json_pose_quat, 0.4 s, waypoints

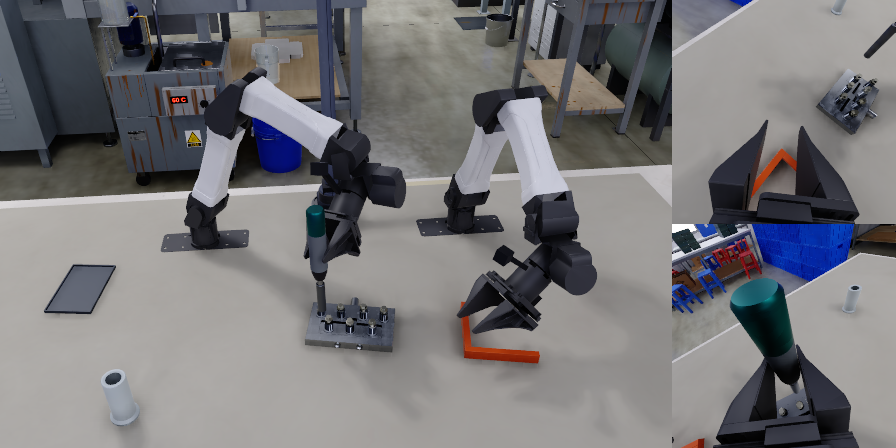R 409 -55 215, 81 -41 -42, -47 -88 -3, 31. L 481 201 109, 29 -71 -64, -93 -37 -2, 40. Camera 1211 -80 847, -81 6 -58, 8 100 -1
{"right": {"position": [0.409, -0.055, 0.215], "rotation": [0.118, 0.814, -0.212, 0.528], "gripper": 0.031}, "left": {"position": [0.481, 0.201, 0.109], "rotation": [0.232, 0.745, -0.513, 0.357], "gripper": 0.040}}

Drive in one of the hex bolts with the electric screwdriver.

{"right": {"position": [0.391, -0.040, 0.201], "rotation": [0.112, 0.822, -0.183, 0.528], "gripper": 0.021}}
